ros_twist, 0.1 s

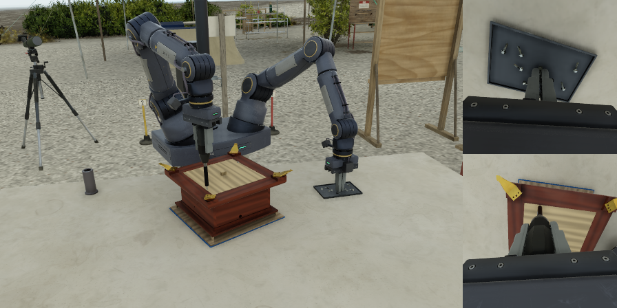R 523 -257 276, 0 0 -100, -95 -31 -1, 31. L 538 260 16, 1 -1 -100, 9 100 -1, 2. Base. Camera 1470 -656 659, -83 42 -37, 47 88 -3

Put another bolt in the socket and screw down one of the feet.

right_twist: {linear: {x: -0.008, y: -0.002, z: -0.003}, angular: {x: 0.00, y: 0.00, z: 0.00}}
right_gripper: {position: 0.021}
left_twist: {linear: {x: 0.000, y: 0.000, z: 0.000}, angular: {x: 0.00, y: 0.00, z: 0.00}}
left_gripper: {position: 0.000}
cmd_vel: {linear: {x: 0.000, y: 0.000}, angular: {z: 0.00}}
